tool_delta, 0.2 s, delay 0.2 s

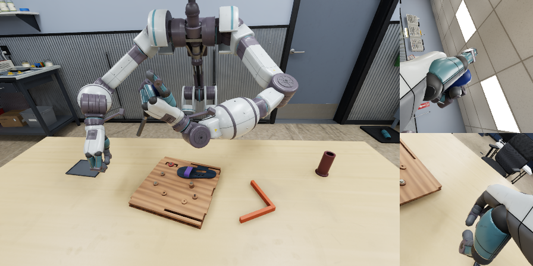R -392 474 537, 0 100 0, 7 0 -100, 2, tips 24 42 133, 27 74 135, 8 54 93. L -169 123 538, -47 -73 50, 49 26 83, 0, tips 86 -117 98, 31 -42 88, 7 -42 72. Base. Camera 550, -2 52 85, 100 3 0

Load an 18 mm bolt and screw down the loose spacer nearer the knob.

R449463501501500533499t500500500i499499500m500500500 L500500500500500500500t497498501i500500493m500496498 B500500500
